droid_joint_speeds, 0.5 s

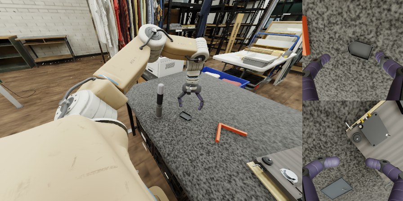R joints 130 27 -127 81 -75 35 109, 463 -300 911, 0 2 -100, 86 50 1, 44, tips 0 -31 130, 0 30 131. L joints 121 32 -131 69 -67 40 71, 491 336 865, -1 -20 -98, -55 82 -16, 86, tips 0 51 146, 0 -51 147. Torso joints 374. Base. Head 60 38. Camera 80 74 1255, 39 67 -62, 86 -51 0

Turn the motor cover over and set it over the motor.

[0.00, 0.00, 0.00, 0.00, 0.00, 0.00, 0.00, 0.65, 0.000, 0.000, 0.000, 0.000, 0.000, 0.000, -0.23, -0.15, -0.01, -0.02, 0.04, -0.36, -0.39, 0.31, 0.000, 0.000, 0.000, 0.000, 0.000, 0.000, 0.000, 0.000, 0.000, 0.000, 0.00, 0.00]
